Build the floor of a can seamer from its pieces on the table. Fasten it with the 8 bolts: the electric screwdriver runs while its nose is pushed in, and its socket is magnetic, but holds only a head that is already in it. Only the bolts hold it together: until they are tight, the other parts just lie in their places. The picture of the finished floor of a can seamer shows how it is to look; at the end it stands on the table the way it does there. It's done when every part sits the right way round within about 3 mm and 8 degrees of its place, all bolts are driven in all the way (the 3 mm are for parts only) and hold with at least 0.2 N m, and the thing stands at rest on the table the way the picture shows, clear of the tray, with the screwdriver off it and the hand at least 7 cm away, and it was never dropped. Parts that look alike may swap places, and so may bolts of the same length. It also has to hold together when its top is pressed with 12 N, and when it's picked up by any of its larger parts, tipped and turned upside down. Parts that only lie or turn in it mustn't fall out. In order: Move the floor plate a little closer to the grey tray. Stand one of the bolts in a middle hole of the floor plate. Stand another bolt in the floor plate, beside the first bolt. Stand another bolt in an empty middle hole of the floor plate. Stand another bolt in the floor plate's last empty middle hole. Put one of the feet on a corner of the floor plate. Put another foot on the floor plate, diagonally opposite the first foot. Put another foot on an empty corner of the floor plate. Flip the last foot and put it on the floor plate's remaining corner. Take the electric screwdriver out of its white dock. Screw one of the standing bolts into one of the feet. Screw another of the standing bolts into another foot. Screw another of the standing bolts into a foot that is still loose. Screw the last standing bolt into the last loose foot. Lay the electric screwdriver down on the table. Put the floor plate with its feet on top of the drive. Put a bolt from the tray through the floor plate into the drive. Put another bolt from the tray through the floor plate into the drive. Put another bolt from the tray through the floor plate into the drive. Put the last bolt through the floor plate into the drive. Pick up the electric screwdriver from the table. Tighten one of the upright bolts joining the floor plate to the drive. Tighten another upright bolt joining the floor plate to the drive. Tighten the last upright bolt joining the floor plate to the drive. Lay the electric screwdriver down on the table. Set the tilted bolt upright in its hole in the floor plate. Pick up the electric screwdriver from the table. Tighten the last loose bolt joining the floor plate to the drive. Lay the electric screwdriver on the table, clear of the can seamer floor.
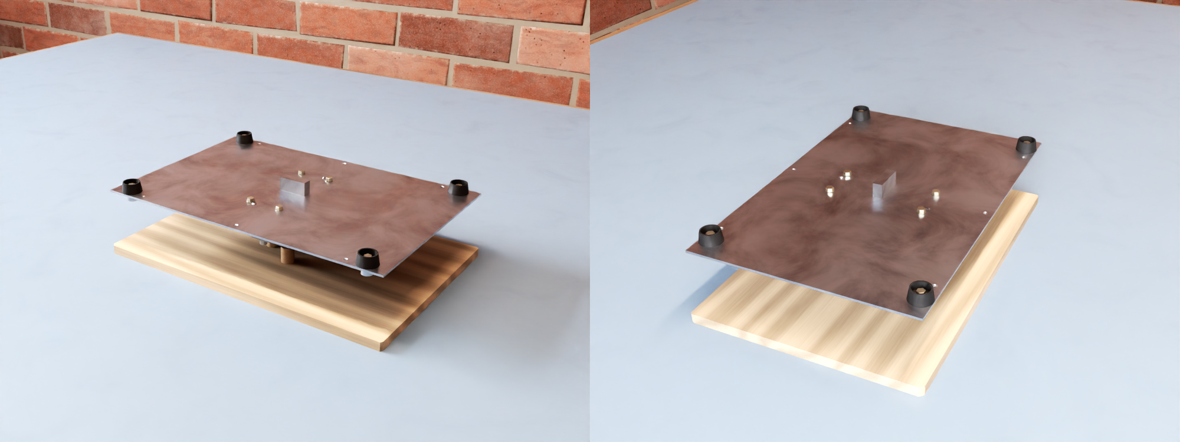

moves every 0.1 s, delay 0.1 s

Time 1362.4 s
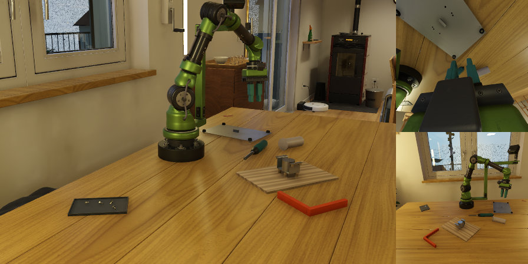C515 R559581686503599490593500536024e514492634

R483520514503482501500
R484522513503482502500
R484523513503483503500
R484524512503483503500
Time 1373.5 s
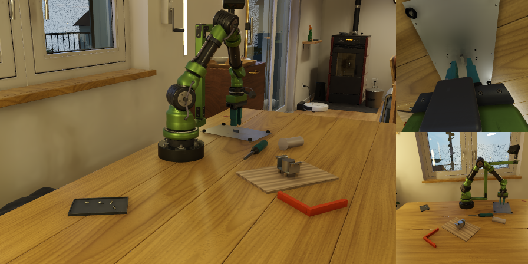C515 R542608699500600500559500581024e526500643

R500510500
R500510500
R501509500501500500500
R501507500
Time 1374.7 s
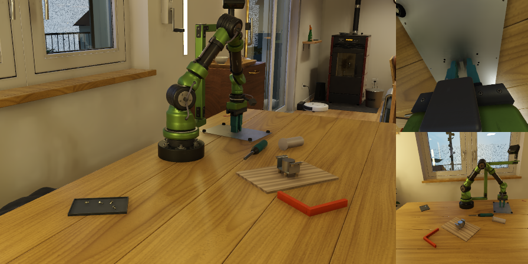C515 R542615699500600500559500581022e529503645

hold
hold
hold
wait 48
R500495500
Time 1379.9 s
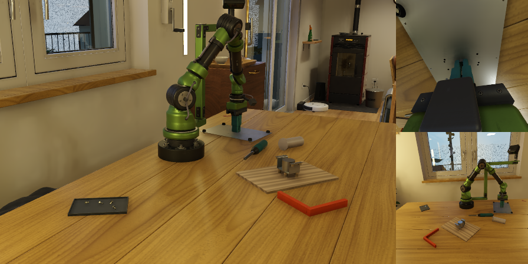C515 R542615699500600500559500581007e529503645

R500488500
R503479497500501500500
R506471492500502500500
R512469485500506500500
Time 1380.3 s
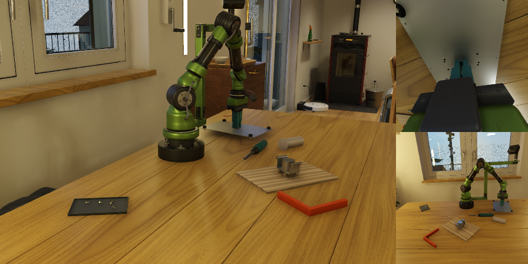C515 R543609698500600500560500580007e527501643

R518472477500511500500
R521476472500515500500
R521478469500517500500
R520481468500518500500
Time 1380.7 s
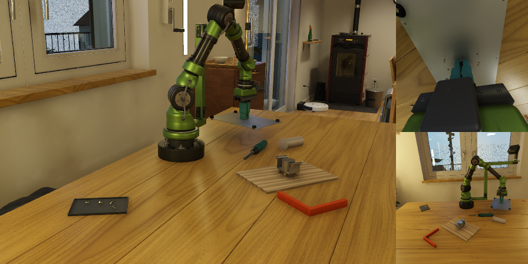C515 R551598688500600501573500568007e521495634

R519483467499518500500
R519487466499518500500
R519490465500518500500
R518494464500518500500
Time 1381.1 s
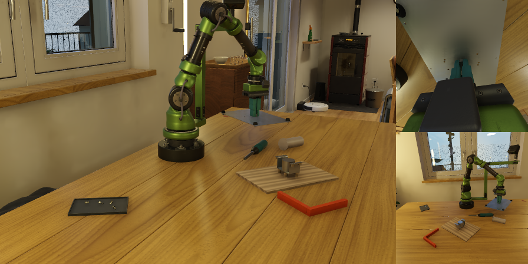C515 R560592673500600501589500545007e514491628

R517496464500518500500
R516497463500518499500
R514497462499518499500
R513497461499518500500
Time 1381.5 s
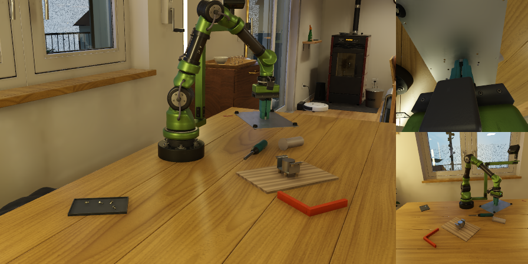C515 R567591656500600501598499518007e511490624

R513497461500518501500
R512497461500518500500
R511498461500518500500
R509497461500518500500
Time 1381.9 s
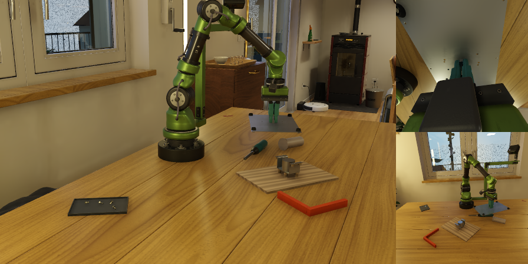C515 R572590639500600501599500490007e510490620

R507497460500518500500
R507498459499518500500
R506499459499518500500
R504499460500517500500
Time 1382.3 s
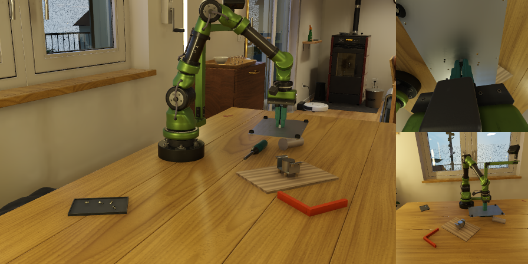C515 R576590621500600500593500462007e511490617

R502498460500517499500
R501498460500518500500
R499498460500518500500
R498498460500518500500
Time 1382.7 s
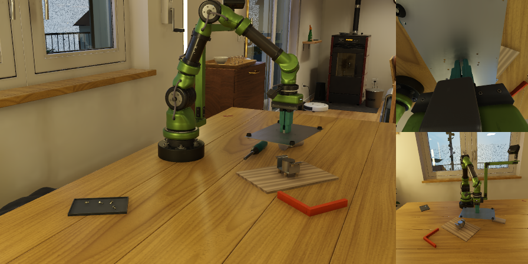C515 R577590603500600501579500439007e512491613

R497497460500518500500
R496497460499518500500
R496498460499517500500
R495500462500515500500
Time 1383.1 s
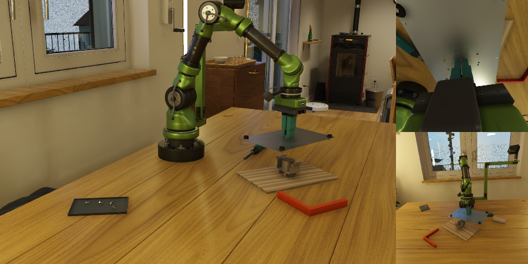C515 R575590585500600500559500419007e513492608

R495503466500512500500
R495508473500508500500
R496511480500504500500
R497512487
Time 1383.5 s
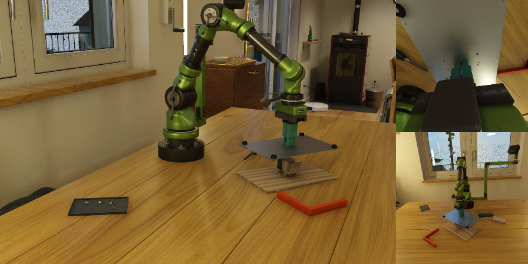C515 R573593571500600501545500410007e515494603

R499510493
R499506497
hold
hold
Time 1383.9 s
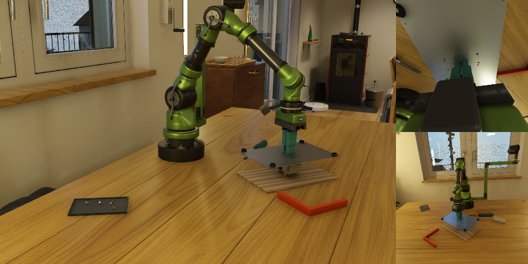C515 R573598569500600500544500410007e517496600

R500498500
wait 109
R500500500
R500503500500501500500
R500504500
R500504500
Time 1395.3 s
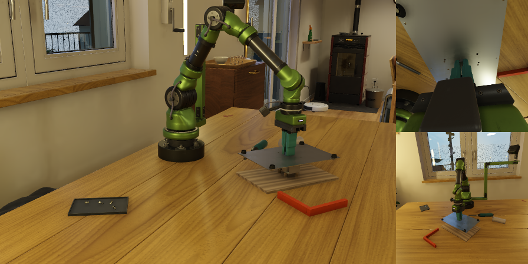C515 R573599569500600500544500410007e518496600

R500502499
R500501499
hold
R499499500
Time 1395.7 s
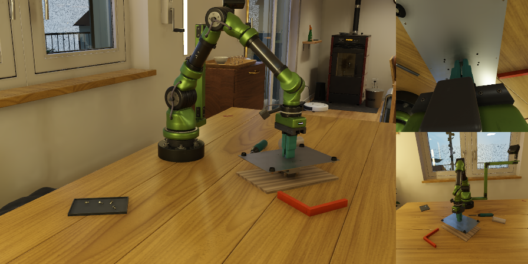C515 R573601568500600500544500410007e519497599

R499500500
R500500500
hold
R500499500
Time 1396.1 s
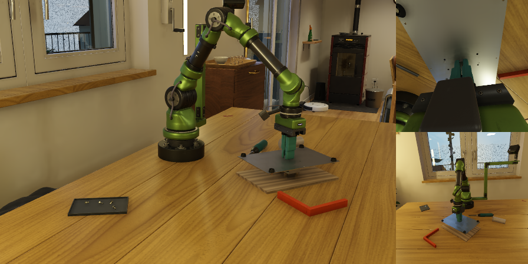C515 R572602568500600500544500410007e519497599

R500500500
hold
hold
hold
hold
hold
R500499500
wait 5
R500501500500500500517
hold
